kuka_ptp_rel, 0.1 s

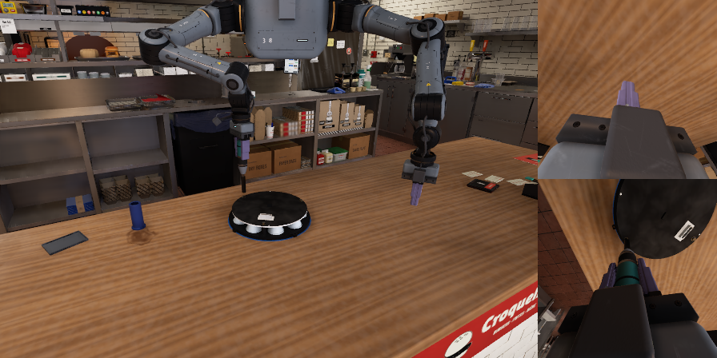R joints 69 39 -105 119 -72 -28 45, 307 -160 225, 0 0 -100, 84 55 0, 36. L joints 76 40 -122 63 -48 7 92, 520 399 148, 0 0 -100, -46 -89 0, 0. Torso joints 620. Base. Camera 1440 -32 597, -92 -2 -38, -3 100 0

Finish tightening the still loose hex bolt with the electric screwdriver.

R: PTP_REL {A1 1.56, A2 -1.73, A3 0.18, A4 -2.49, A5 0.12, A6 2.29, A7 -2.59}
R: GRIP(0.9)
